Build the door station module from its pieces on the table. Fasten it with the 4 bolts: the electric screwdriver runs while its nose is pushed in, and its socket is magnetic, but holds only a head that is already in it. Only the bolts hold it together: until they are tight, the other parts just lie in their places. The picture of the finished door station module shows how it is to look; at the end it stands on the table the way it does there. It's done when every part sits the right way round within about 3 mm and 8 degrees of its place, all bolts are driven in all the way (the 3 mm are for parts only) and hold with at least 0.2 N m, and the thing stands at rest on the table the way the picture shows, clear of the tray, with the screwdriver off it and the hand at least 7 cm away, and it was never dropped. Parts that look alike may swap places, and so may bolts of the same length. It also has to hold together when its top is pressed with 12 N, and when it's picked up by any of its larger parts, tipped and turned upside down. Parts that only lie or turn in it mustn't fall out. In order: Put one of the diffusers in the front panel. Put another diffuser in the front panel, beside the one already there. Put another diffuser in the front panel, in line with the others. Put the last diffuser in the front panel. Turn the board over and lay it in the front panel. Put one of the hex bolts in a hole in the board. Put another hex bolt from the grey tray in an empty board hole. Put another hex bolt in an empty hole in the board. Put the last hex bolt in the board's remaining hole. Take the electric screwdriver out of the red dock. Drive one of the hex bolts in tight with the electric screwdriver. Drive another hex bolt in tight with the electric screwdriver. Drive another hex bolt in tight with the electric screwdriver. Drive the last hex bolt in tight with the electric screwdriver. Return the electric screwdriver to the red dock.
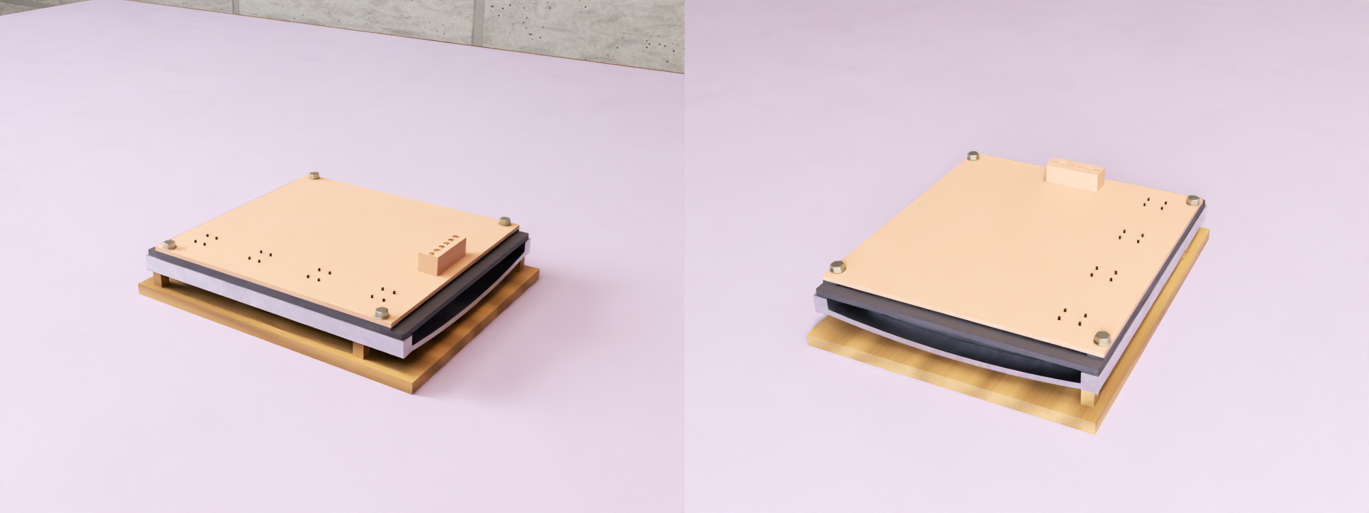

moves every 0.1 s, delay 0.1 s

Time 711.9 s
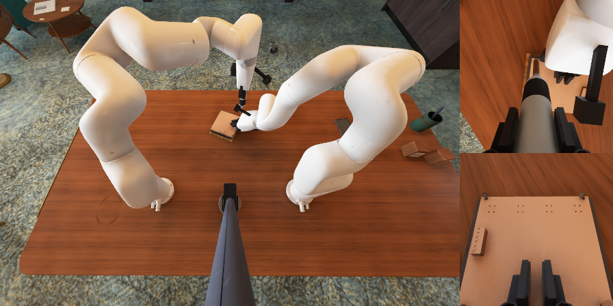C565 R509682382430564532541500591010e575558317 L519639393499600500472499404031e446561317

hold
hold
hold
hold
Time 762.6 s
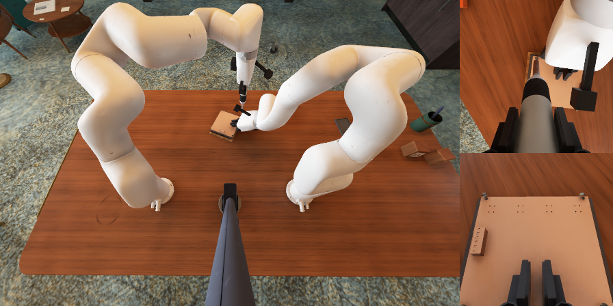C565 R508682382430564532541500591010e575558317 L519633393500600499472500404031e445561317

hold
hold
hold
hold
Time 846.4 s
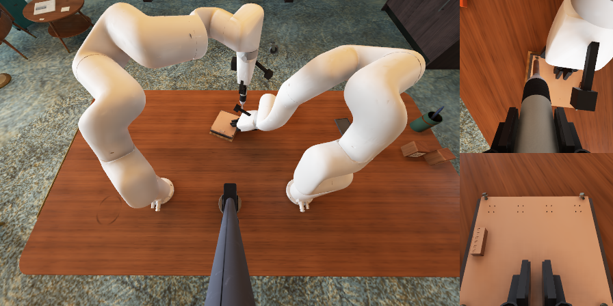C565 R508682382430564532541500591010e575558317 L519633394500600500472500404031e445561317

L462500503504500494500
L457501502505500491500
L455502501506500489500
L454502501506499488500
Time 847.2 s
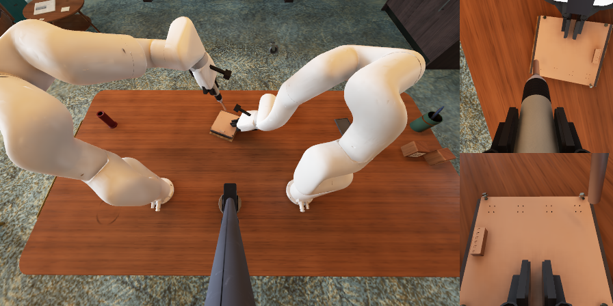C565 R508682382430564532541500591010e575558317 L483636396527595515475522406031e420553297

L476513503503500496500
L490515504
L500510502
hold
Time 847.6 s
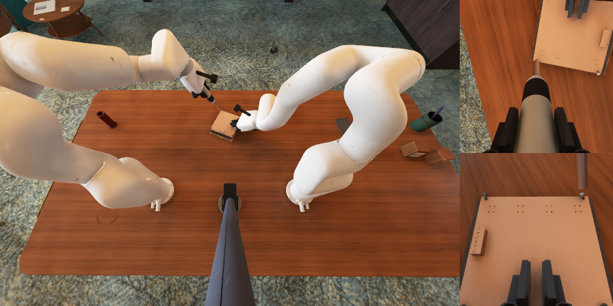C565 R508682382430564532541500591010e575558317 L474642397532593518477526406031e416553294

hold
L500499500
hold
hold
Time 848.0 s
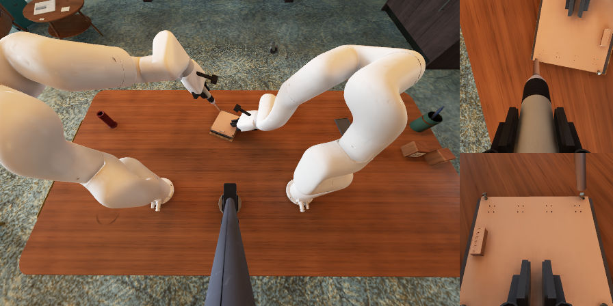C565 R508682382430564532541500591010e575558317 L475642397532593518477526406031e416553294

hold
hold
hold
hold
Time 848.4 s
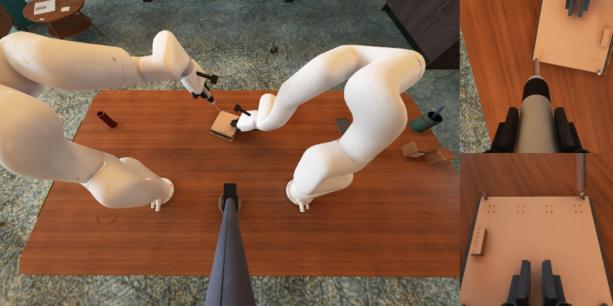C565 R508682382430564532541500591010e575558317 L474642397532593518477526406031e416553294

hold
hold
hold
hold
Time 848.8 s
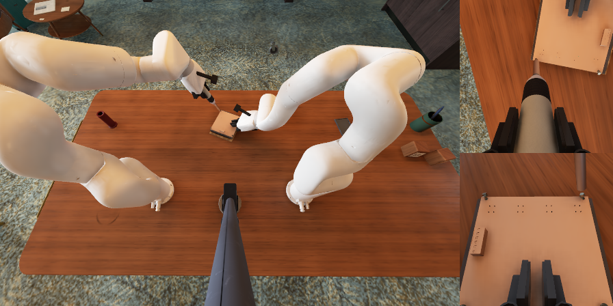C565 R508682382430564532541500591010e575558317 L475642397532593518477526406031e416553294

hold
L500499500
hold
hold
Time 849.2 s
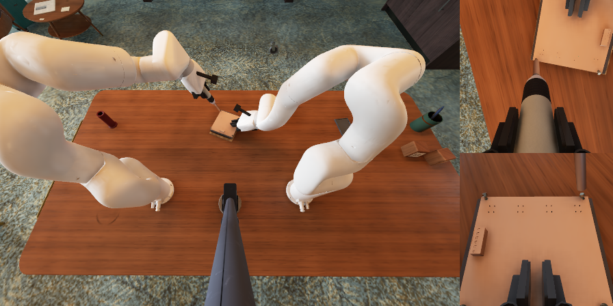C565 R508682382430564532541500591010e575558317 L475642397532593518477526406031e416553294

hold
hold
hold
hold
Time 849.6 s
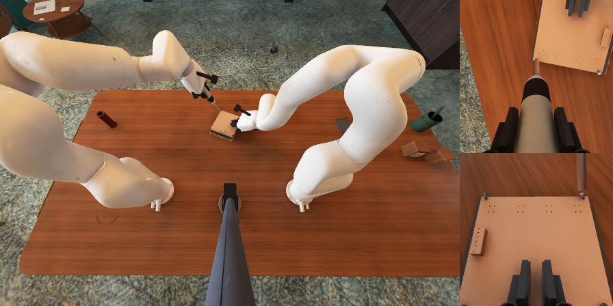C565 R508682382430564532541500591010e575558317 L475642397532593518477526406031e416553294

hold
hold
hold
hold
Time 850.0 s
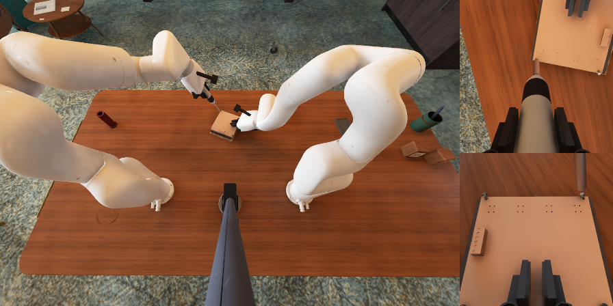C565 R508682382430564532541500591010e575558317 L475642397532593518477526406031e416553294

hold
hold
hold
hold
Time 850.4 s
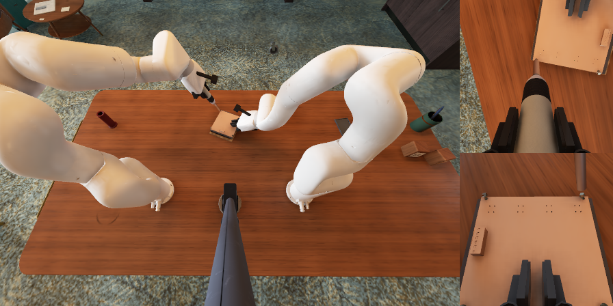C565 R508682382430564532541500591010e575558317 L475642397532593518477526406031e416553294

hold
hold
hold
hold
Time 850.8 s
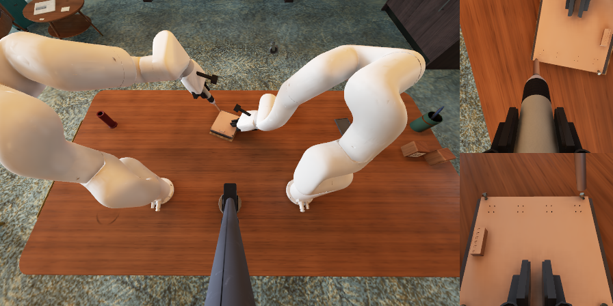C565 R508682382430564532541500591010e575558317 L475642397532593518477526406031e416553294

hold
hold
hold
hold
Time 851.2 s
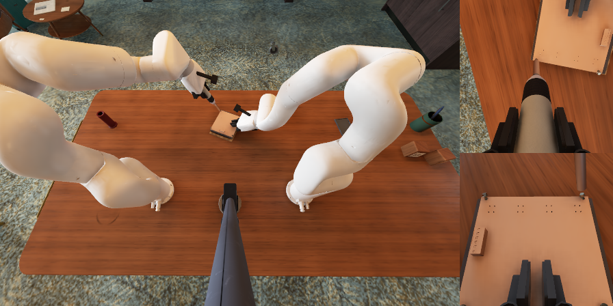C565 R508682382430564532541500591010e575558317 L475642397532593518477526406031e416553294

hold
hold
hold
hold
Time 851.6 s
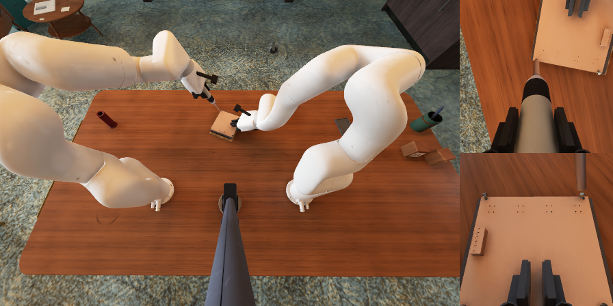C565 R508682382430564532541500591010e575558317 L475642397532593518477526406031e416553294

hold
hold
hold
hold
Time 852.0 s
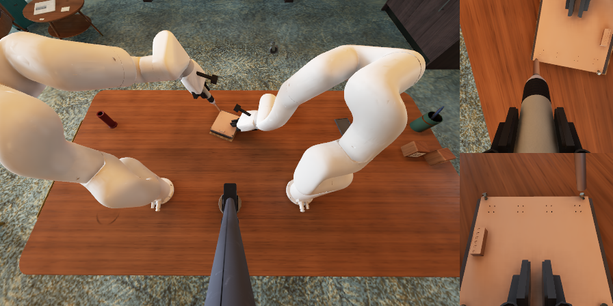C565 R508682382430564532541500591010e575558317 L475642397532593518477526406031e416553294

hold
hold
hold
hold
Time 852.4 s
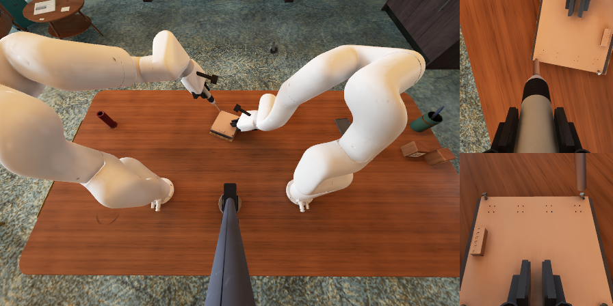C565 R508682382430564532541500591010e575558317 L475642397532593518477526406031e416553294

hold
hold
hold
hold
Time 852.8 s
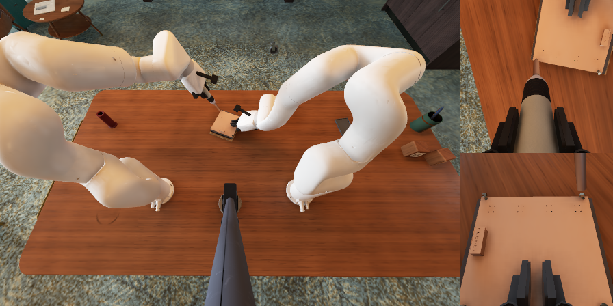C565 R508682382430564532541500591010e575558317 L475642397532593518477526406031e416553294

hold
hold
hold
hold
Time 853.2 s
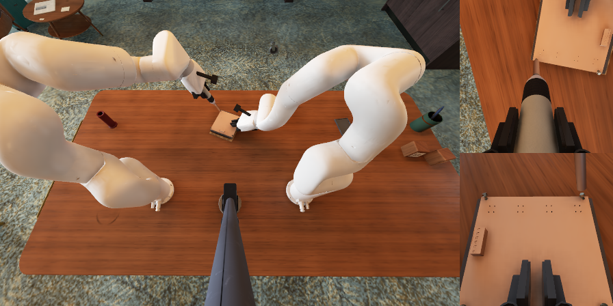C565 R508682382430564532541500591010e575558317 L475642397532593518477526406031e416553294

hold
hold
hold
hold
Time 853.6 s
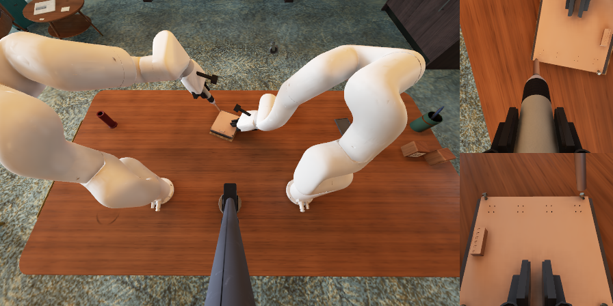C565 R508682382430564532541500591010e575558317 L475642397532593518477526406031e416553294

hold
hold
hold
hold
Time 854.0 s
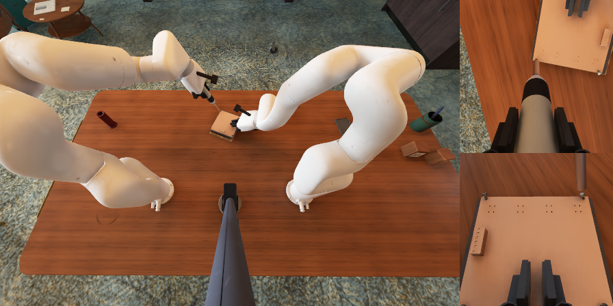C565 R508682382430564532541500591010e575558317 L475642397532593518477526406031e416553294

hold
hold
hold
hold
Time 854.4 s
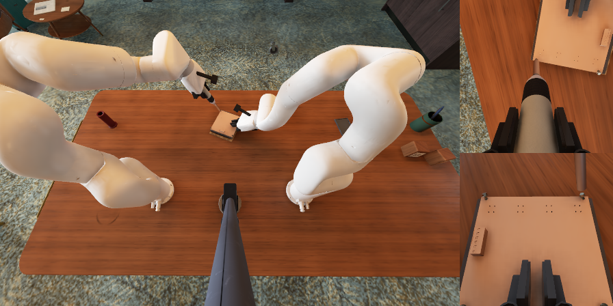C565 R508682382430564532541500591010e575558317 L475642397532593518477526406031e416553294

hold
hold
hold
hold
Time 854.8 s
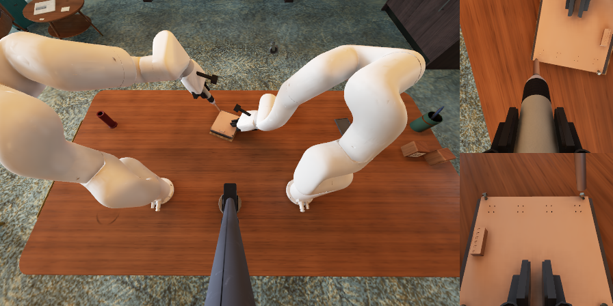C565 R508682382430564532541500591010e575558317 L475642397532593518477526406031e416553294

hold
hold
hold
hold
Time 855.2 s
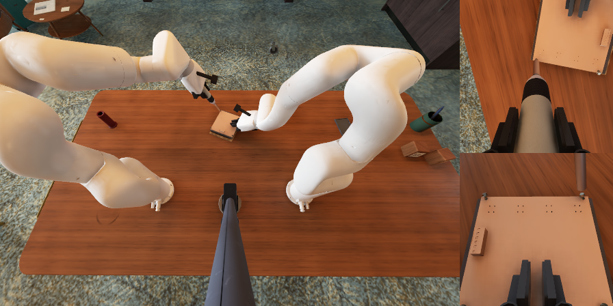C565 R508682382430564532541500591010e575558317 L475642397532593518477526406031e416553294

hold
hold
hold
hold
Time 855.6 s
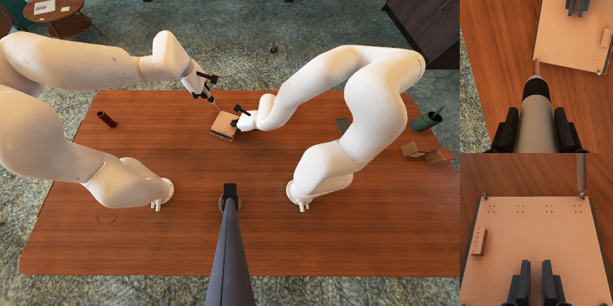C565 R508682382430564532541500591010e575558317 L475642397532593518477526406031e416553294

hold
hold
hold
hold
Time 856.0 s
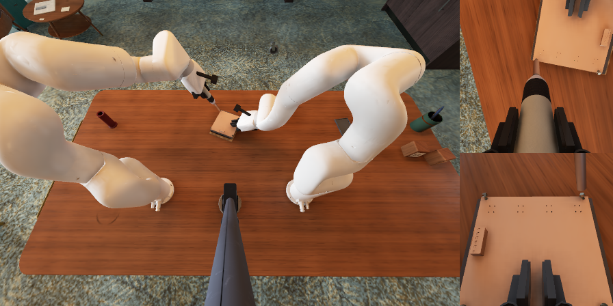C565 R508682382430564532541500591010e575558317 L475642397532593518477526406031e416553294

hold
hold
hold
hold
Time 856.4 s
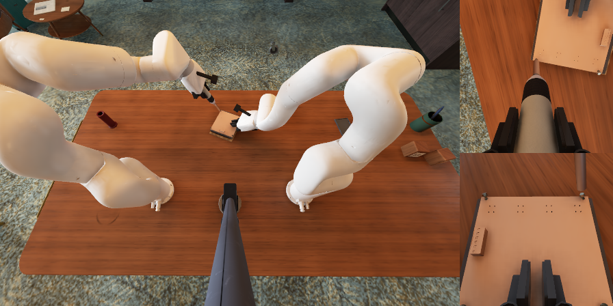C565 R508682382430564532541500591010e575558317 L475642397532593518477526406031e416553294

hold
hold
hold
hold
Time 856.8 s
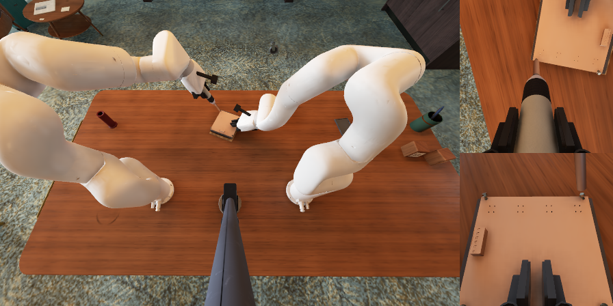C565 R508682382430564532541500591010e575558317 L475642397532593518477526406031e416553294

L500500500
L501502500
L502503500
L502503500
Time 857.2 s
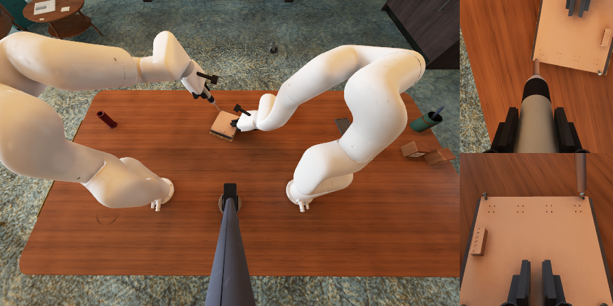C565 R508682382430564532541500591010e575558317 L475643397532593518477526406031e416553295

L502503500
L502503500
L502503500
L501503500
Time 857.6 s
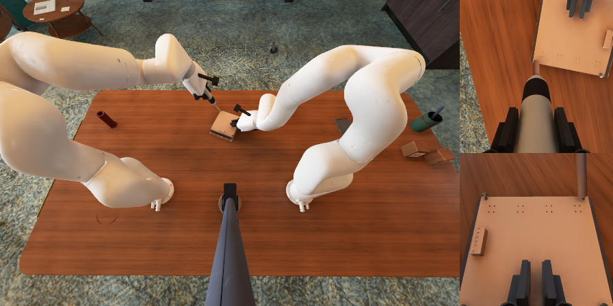C565 R508682382430564532541500591010e575558317 L476644397532593518477527406031e417553295

L501504500
hold
L501504500
hold
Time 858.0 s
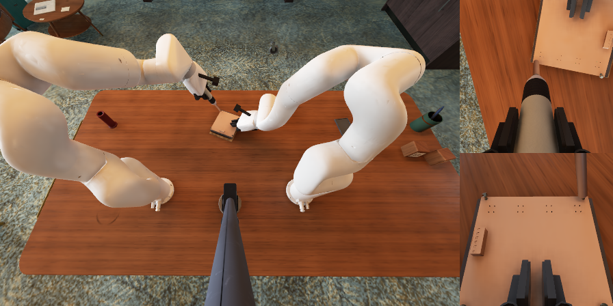C565 R508682382430564532541500591010e575558317 L476645398532593518477526406031e417553296

hold
L501504499
hold
hold
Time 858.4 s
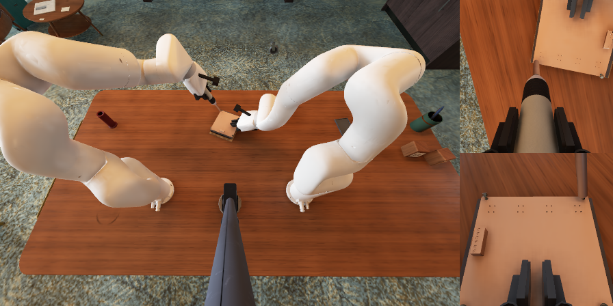C565 R508682382430564532541500591010e575558317 L476645398532593518477526406031e418553296

hold
Le507500499
hold
hold
